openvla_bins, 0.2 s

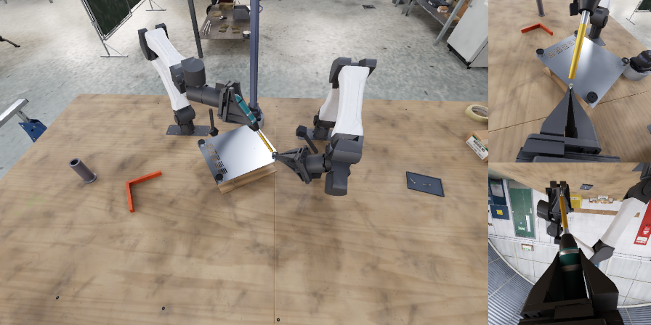R 16 -127 682, 95 28 -10, 25 -56 79, 33. L 111 -20 728, -78 9 61, 43 -64 64, 2. Camera 719, -4 -62 -78

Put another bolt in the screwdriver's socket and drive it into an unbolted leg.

128 129 129 128 128 128 78 127 126 127 128 128 128 0
